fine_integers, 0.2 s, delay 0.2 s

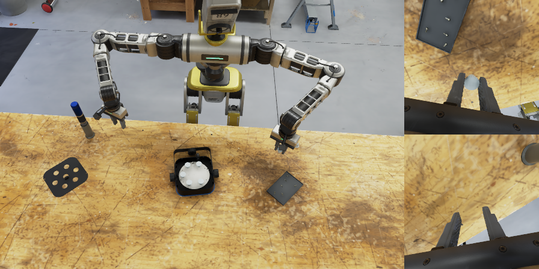R 300 -439 113, 0 1 -100, -42 -91 -1, 40. L 395 314 120, 0 0 -100, -51 -86 0, 25. Base. Camera 1158 27 1245, -59 -5 -81, -8 100 0
30041,-43856,11324,-30614,6786,-45,3962,39528,31450,12048,-30274,8371,79,2461,0,0,0

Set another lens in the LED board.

29997,-43859,11151,-30608,6790,-40,3962,42282,22167,11826,-30020,9388,56,0,-5,1,1
